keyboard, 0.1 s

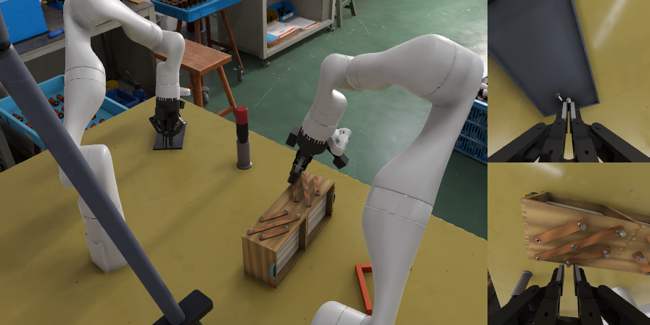R 97 782 1001, -31 94 12, -39 0 -92, 15. L -283 915 1371, -9 96 -25, 93 0 -36, 3. Camera 945, -2 60 80, 100 4 0

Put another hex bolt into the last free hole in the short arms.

R> z6
